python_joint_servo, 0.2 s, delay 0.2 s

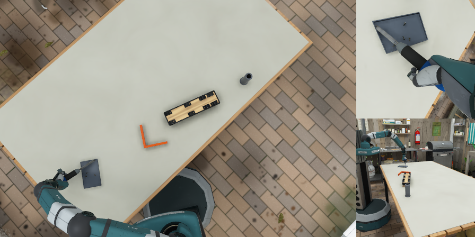R joints -60 72 63 37 -144, 421 553 45, 60 33 -73, -69 -25 -68, 0, tips 36 63 103, 20 35 71, 5 36 70. Torso joints 710. Base. Camera 432 -86 1386, 11 -3 -99, -22 -98 1
arm.servo_j([-1.040, 1.263, 1.099, 0.651, -2.516])
arm.gripper.move(0.000)
arm.move_thumb(0.036, 0.063, 0.103)
arm.move_index(0.020, 0.035, 0.071)
arm.move_middle(0.005, 0.036, 0.070)
torso.move(0.710)
base.move(0.000, 0.000, 0.000)

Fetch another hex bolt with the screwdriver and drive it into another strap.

arm.servo_j([-1.031, 1.318, 0.998, 0.763, -2.517])
arm.move_thumb(0.034, 0.065, 0.101)
arm.move_index(0.021, 0.045, 0.057)
arm.move_middle(0.007, 0.045, 0.054)
